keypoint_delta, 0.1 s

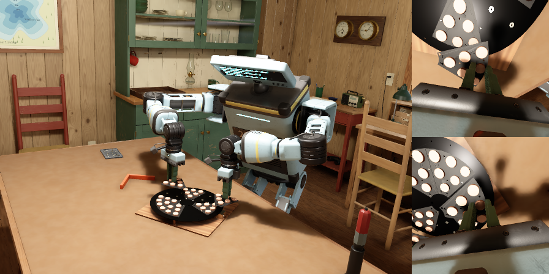R -106 625 1447, -1 100 0, -64 0 77, 20. L 122 641 1353, 1 100 0, 42 0 91, 20. Base. Camera 719, 2 29 96, 100 -6 0

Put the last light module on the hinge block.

R500500500487499515513500485 L476499525494500480501500523
